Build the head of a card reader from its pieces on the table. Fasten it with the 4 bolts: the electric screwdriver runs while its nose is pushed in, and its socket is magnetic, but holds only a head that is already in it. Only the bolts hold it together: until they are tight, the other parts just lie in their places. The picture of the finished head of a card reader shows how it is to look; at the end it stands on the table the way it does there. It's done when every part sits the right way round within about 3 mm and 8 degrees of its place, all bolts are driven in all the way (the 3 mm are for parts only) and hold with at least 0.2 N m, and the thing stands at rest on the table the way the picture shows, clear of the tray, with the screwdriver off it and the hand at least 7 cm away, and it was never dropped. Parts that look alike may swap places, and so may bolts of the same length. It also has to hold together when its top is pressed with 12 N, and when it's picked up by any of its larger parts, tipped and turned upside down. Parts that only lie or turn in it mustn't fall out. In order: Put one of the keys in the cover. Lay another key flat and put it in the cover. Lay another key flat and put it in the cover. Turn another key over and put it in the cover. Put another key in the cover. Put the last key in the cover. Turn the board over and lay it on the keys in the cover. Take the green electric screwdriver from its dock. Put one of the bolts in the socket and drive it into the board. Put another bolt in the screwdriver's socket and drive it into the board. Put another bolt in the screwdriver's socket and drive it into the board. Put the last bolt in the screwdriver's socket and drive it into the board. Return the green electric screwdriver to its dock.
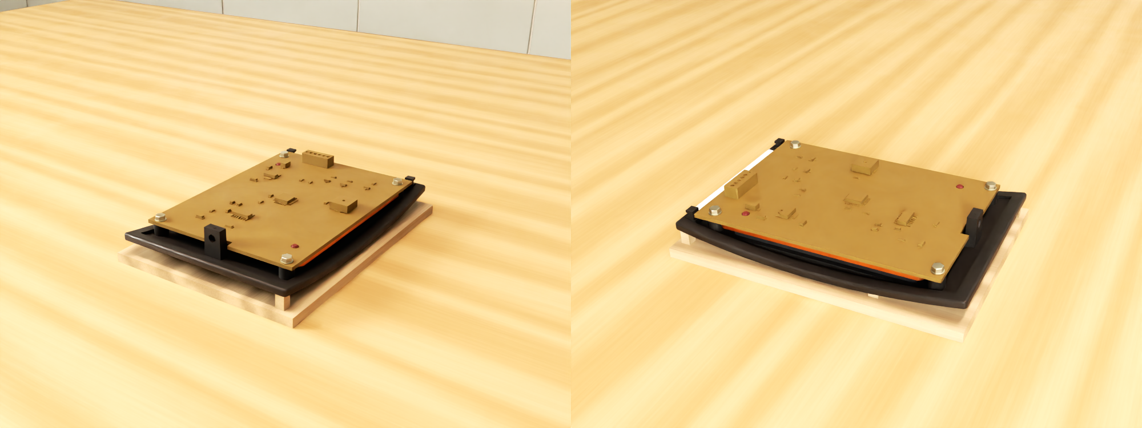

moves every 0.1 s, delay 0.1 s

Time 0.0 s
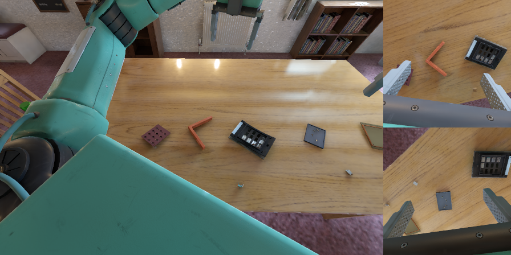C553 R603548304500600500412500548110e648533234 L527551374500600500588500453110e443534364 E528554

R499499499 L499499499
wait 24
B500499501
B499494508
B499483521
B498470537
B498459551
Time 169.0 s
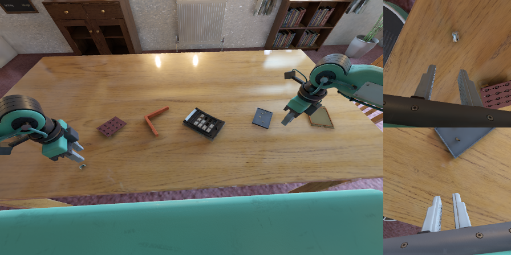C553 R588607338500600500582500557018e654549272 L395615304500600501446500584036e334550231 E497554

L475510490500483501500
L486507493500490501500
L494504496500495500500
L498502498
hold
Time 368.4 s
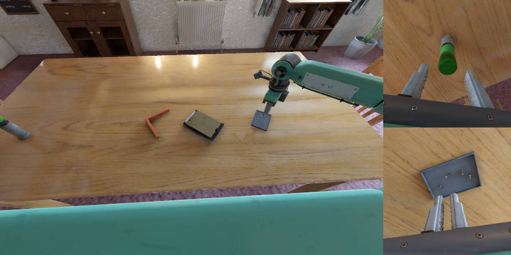C553 R583623365508599492570500571011e640557299 L300586342500600500442500418055e338547258 E497554

R498516499501542500500 L499533499500500500506
R498518499501544501500 L500535499
R498518499500542501500 L500534499
R499517499500534500500 L501527499
R499514499500525500500 L502519499
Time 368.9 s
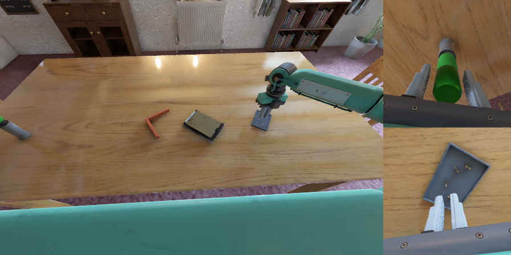C553 R582633364501599489600500506011e639562299 L299603342500600500442500418051e337551257 E497554

R500510499501515500500 L502511499
R501506499501507500500 L501505498501500500503
L501501499
L501499499500500500460
R501499499500500500500 L501499500500500500460
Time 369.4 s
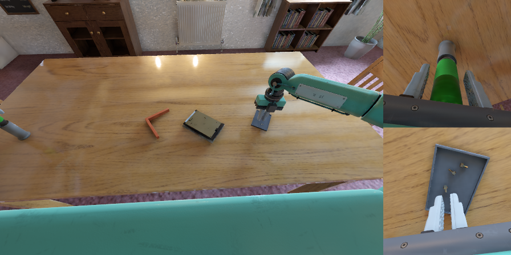C553 R582636364500600490600499492011e639563298 L299607342500600500442500418051e337552256 E497554

L501499499500500501460
L501499499500500501465
L501499499500500500500
hold
hold
hold
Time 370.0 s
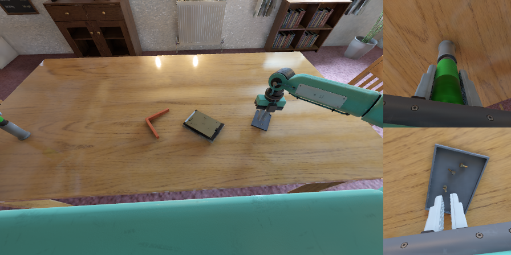C553 R582636364500600490600499492011e639563298 L299607342500600500442500418035e337552256 E497554

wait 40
R501500500
R501502500500501500500
R500504500500503500500
R500504500500503500500
R500504500500503500500
R500504500
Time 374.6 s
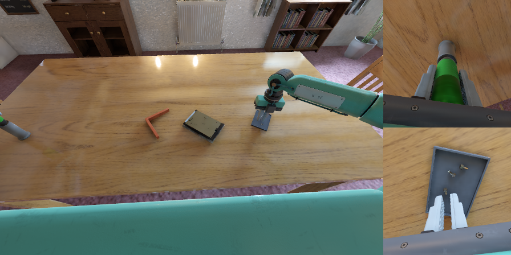C553 R582638365499599490599499488011e639564299 L299607342500600500442500418035e337552256 E497554

R500505499
R501505499
R502505500
R501504500
R501504499
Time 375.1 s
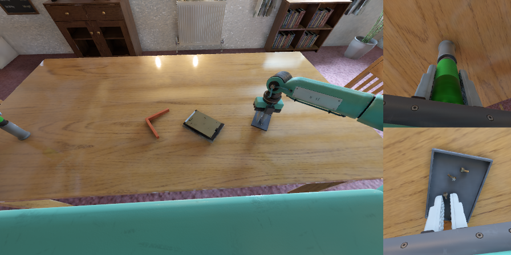C553 R582640365499599490599499487011e638565299 L299607342500600500442500418035e337552256 E497554

R501499499
hold
hold
R500500499
hold
hold
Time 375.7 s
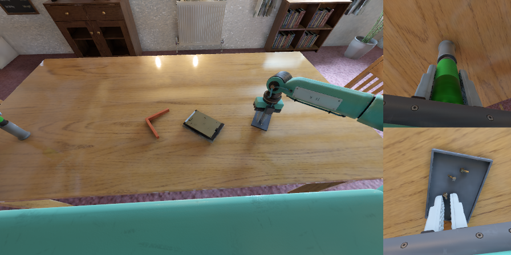C553 R582640365499599490599499487011e638565299 L299607342500600500442500418035e337552256 E497554

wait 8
R500499499
R500499499500500501489
hold
R501500499500500500500
hold
hold
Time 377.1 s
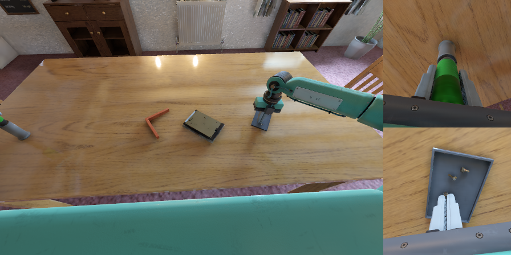C553 R582640365499599490599500487002e638565299 L299607342500600500442500418035e337552256 E497554

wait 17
L501498499
R501497499 L501495499
R501494499 L501489500
R500489499501499500500 L501479500
R499484499503497500500 L502470499
R495482498507493500500 L502462498
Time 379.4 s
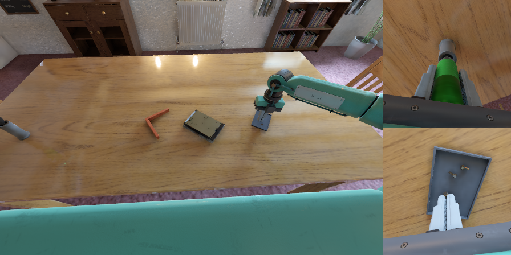C553 R581636365499600492599500489002e639564298 L299601342500600500442500418035e337551256 E497554

R491483496511488500500 L501455499
R486488495516481501500 L501453500
R481492495520476503500 L503454501500501500500
R478495494523473505500 L509458501500504501500
R478497493524472507500 L518462501500507501500
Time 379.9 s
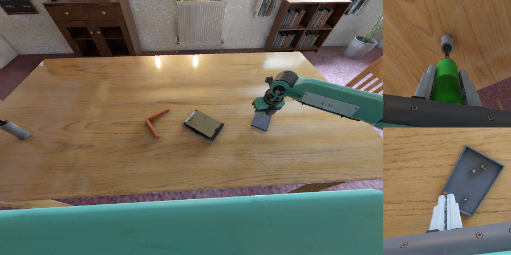C553 R573630363494598521597501524002e645562290 L301578343500600500440500420035e338546260 E497554

R478498492524471510500 L530471500500512500500
R478498491522471512500 L541481499500516500500
R477497491521471515500 L548488500500519500500
R475497491520471517500e510497478 L551491502500522499500
R479498493516475517500 L546493502500520499500e500498498
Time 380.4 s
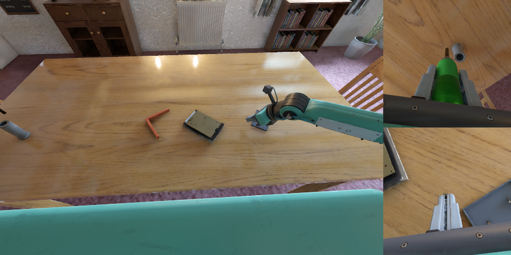C553 R560629359456578544571500571002e652561275 L321569344499600501419500441035e337545257 E497554

R484498495511480515500 L537494501500516499500
R487498496509483513500 L531494501500513500500
R487499496508484512500e498516498 L529495501500513500500
R487499497507484513500 L530494502500513500500
R487499496506483514500e495530499 L531494502500513499500
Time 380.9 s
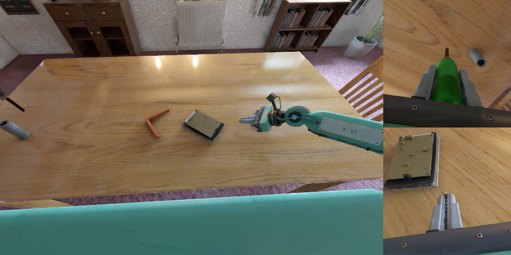C553 R552629356425557535543501590002e652567273 L338567345499600501407499464035e338544257 E497554

R486498496506483514500 L533494502500514499500
R485497495506482515500 L541493501500517500500
R485496495506483515500 L550493501500520500500
R489497495504487512500 L554496500500521500500
R494498497502492508500 L554498499500522500500e505496515
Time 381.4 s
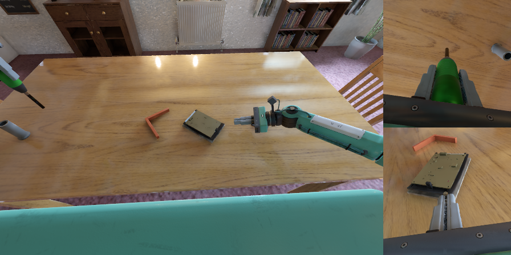C553 R544628354407533514515500599002e648581275 L361565346499600501400499496035e339544262 E497554

R498498498501496504500e495511502 L553499499500522500500
L554499500500522499500
L553499501500522499500
L552499501500522500500
L551500501500522500500e512495526
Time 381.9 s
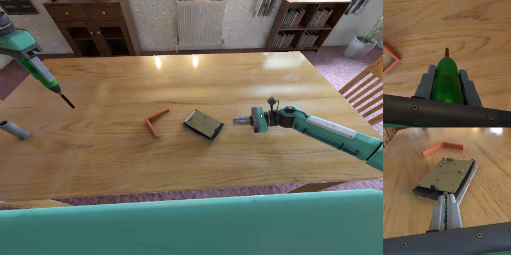C553 R544628354405530511511500599002e646584275 L388565347499600501407499536035e343543272 E497554

L553500501500522499500e514488526
L552500501500522500500
L552500501500522500500e518491530
L554500502500522500500
L555498503500522499500e524489534
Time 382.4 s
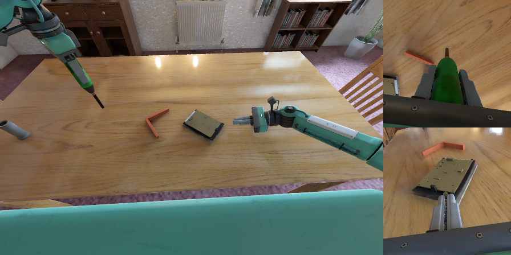C553 R544627354405530511512500599002e646584275 L413566348500600500426499567035e349539283 E497554

L555497503500522499500e527484532
L552495503500522500500
L552497502500522500500
L553498502500522499500e533493533
L554500501500522499500
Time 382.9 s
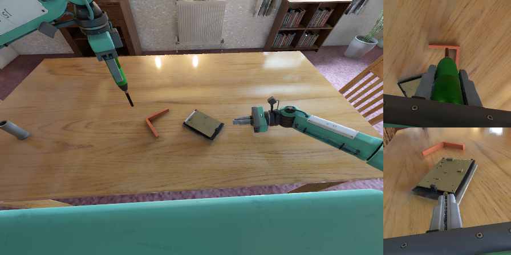C553 R544628354405530511512500599002e646583275 L445566350500600500462500593035e366532304 E497554

L553500501501522500500
L553499502501522500500
L552497502500521500500
L553499502500522499500
L552502501500522499500
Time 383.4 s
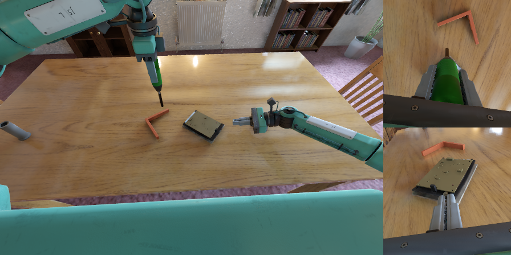C553 R544629354405530511512500599002e646584275 L473567352500600500502500600035e388531319 E497554

L551506500500522500500e544501519
L550509500501522500500
L549510500501522499500
R499498499 L547509500500522499500
L549510501500522500500
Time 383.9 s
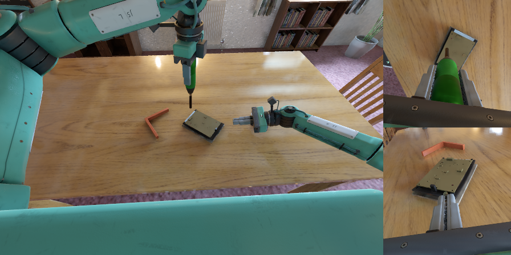C553 R543627354405530511512500599002e646583275 L500571352500600500541500591035e411532328 E497554

L552511503501522500500
L553512504501522499500
L550512503500522499500
L548512503500522500500
L547513503501521500500
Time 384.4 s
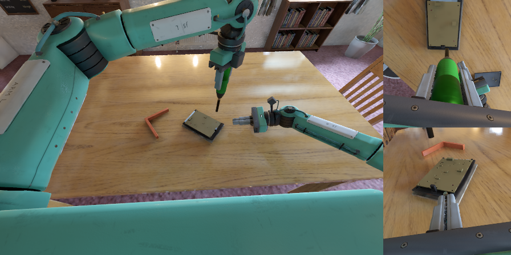C553 R543627354405530511512500599002e646583275 L527578354500600499574501567035e438535331 E497554

L540512502501518499500
L531509500500515499500
L519505499500510499500
L509503499501505500500
L503501499501502500500
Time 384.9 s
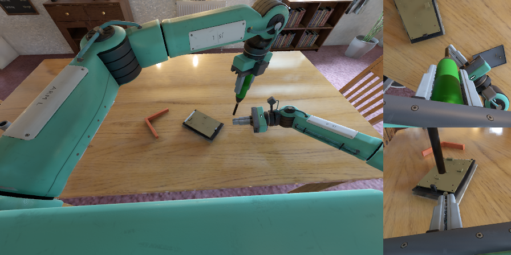C553 R543627354405530511512500599002e646583275 L542583355500600500588500548035e453538329 E497554

hold
hold
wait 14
L499500498
L500502497
L500503496
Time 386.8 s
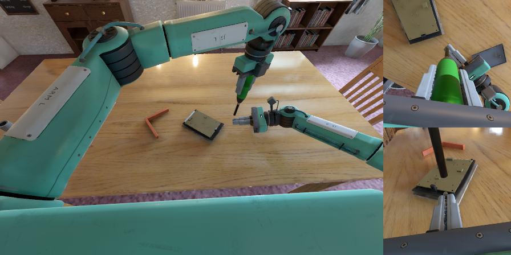C553 R543627354405530511512500599002e646583275 L543584355500600500588500547035e453539330 E497554

L500502496
L499502496
L499502497
L499503498
L499503498
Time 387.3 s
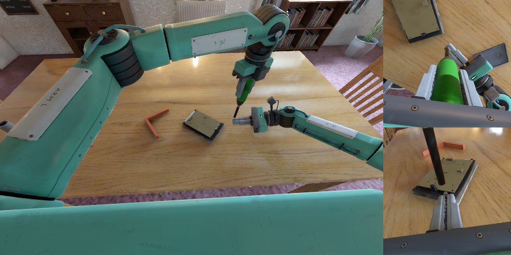C553 R543627354405530511512500599002e646583275 L543587354500600500588500547035e453540330 E497554

L498503498
L498503499
L498503499
L499502499
L499502498
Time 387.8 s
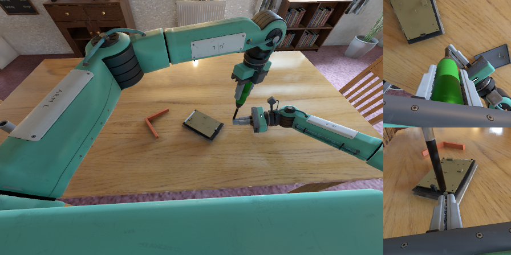C553 R543627354405530511512500599002e646583275 L543589354500600500588500547035e453541330 E497554

L499502498
L499502498
L499502498
hold
L499497499
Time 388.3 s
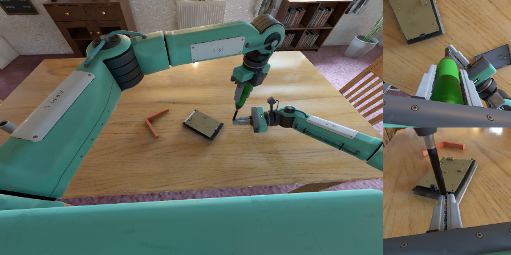C553 R543628354405530511511500599002e646583275 L543591353500600500588500547035e452542330 E497554

hold
hold
hold
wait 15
L499499500
L499499501
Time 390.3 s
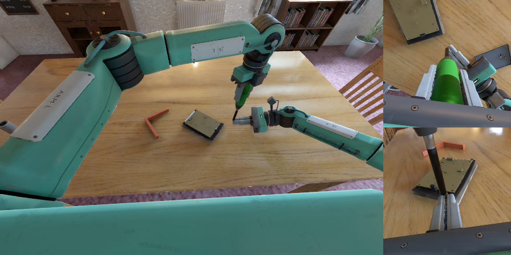C553 R543627354405530511512500599002e646583275 L543591354500600500588500547035e453542330 E497554

L500499501
L500499500500501500500
L499498499500507499500
L499498498500515499500
L499498498500519499500
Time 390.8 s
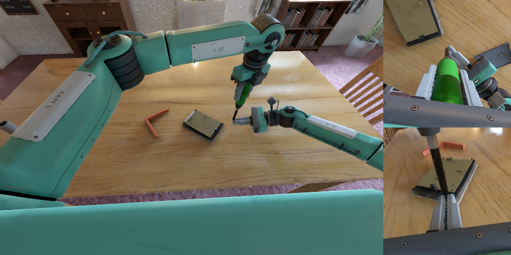C553 R543627354405530511512500599002e646583275 L543591354500600500593500538035e453542330 E497554

L500499499500520500500
L500499499500520500500
L500499499500519499500
L499498498500519499500
L499498498500519499500
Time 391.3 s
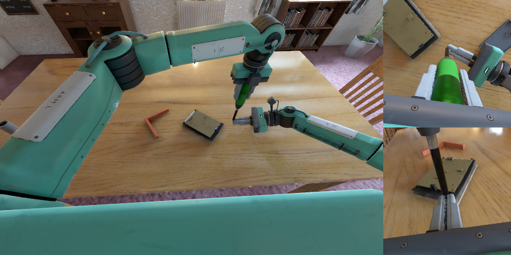C553 R543628354405530511512500599002e646583275 L543591354500600500600500503035e453542330 E497554

L500499498500520499500
L500499499500520500500
L500498499500520500500
L499498499500519499500
L499499498500519499500
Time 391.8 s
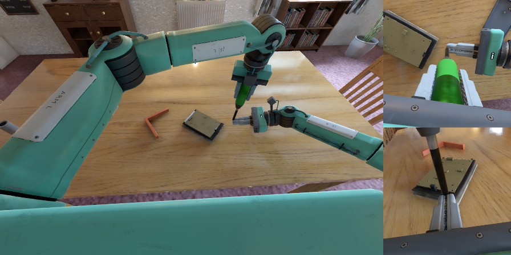C553 R543627354405530511512500599002e646583275 L543591354500600500594500467035e453542330 E497554

L499498498500520500500
L500498498500520500500
L500498499499519499500
L499499499499520499500
L499499498500519500500
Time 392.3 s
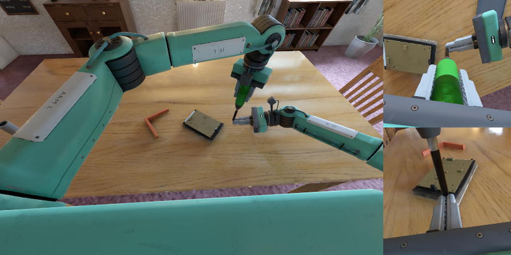C553 R543627354405530511512500599001e646583275 L543592354500600500576500435035e453543330 E497554

L499499498500512500500
L499498498
hold
hold
Le502497499
hold
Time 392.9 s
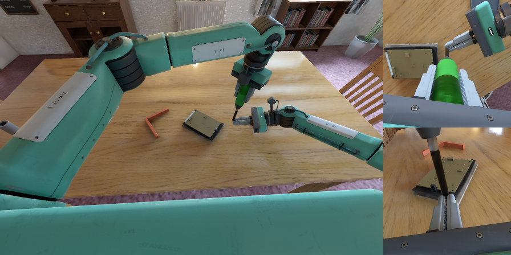C553 R543627354405530511511500599002e646583275 L543592354500600500569500427035e453542330 E497554

hold
hold
hold
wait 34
R499499499500500500515
R499499499500500500509
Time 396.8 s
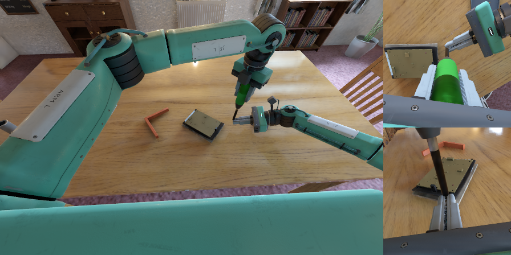C553 R543627354405530511511500599004e646583275 L543591354500600500569500428035e453541330 E497554

hold
hold
L498497499
L496497499
L492497499500497500500
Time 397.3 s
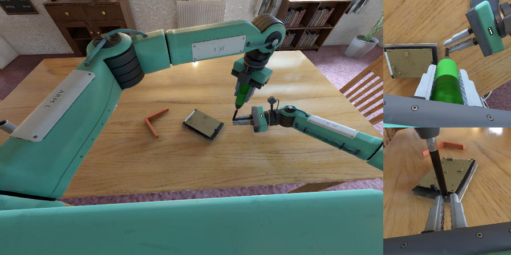C553 R543627354405530511511500599011e646583275 L543591354500600500569500428035e453541330 E497554

L488498501500491500500
R498499500500498499500 L485499502500482500500
R496500502500494499500 L483500503500473500500
R491499506500488497500 L483502505500467500500
R485498510501480496500 L484503506500463500500
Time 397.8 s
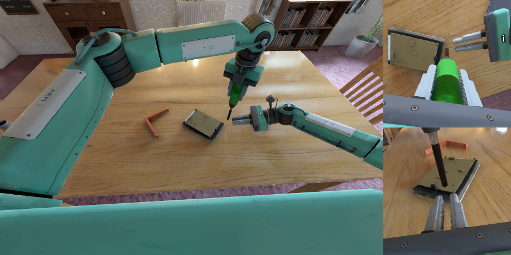C553 R541627355405531502502500600011e643584279 L536592356500600500591500458035e446541331 E497554

R480497514502472495500 L485504506500465500500
R476497516502465493500e450506566 L487504504501472499500
R475497518503461492500 L490504501501480500500
R475497520504459492500 L493502499500487500500
R477499517504463493500 L496501499500493500500
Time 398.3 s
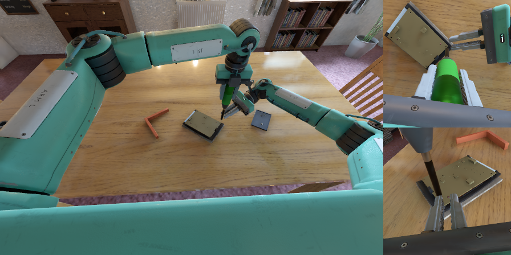C553 R531627364425542449443499582011e616588312 L530595358500600500600500503035e441543331 E497554

R478499514505468494500
R481501506504475496500
R483501499503482497500
R487503492502490498500 L499498498
R490504488
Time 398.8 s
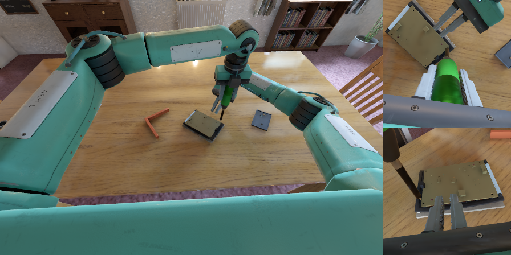C553 R522628367454550426415500553011e592584327 L530595358500600500600500506035e441543331 E497554

R492505486
R493504487
R494503490
R495501493
R497499495
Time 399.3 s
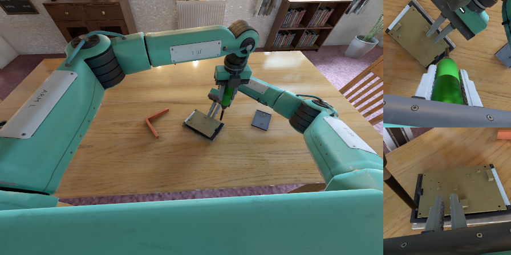C553 R518630362454550426415500553011e594586325 L530596358500600500600500506035e440543331 E497554

hold
hold
R499499499
hold
hold
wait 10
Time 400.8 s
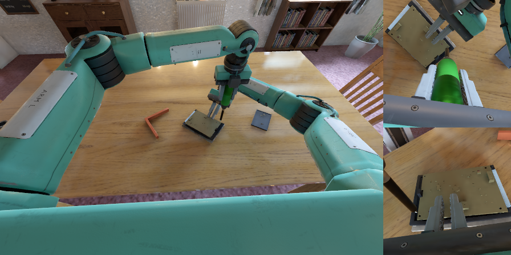C553 R518630361454550426415500553011e594586325 L530596358500600500600500506035e440543331 E497554

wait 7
L499499499
L500501500
L500502500
L499502499
L499501499
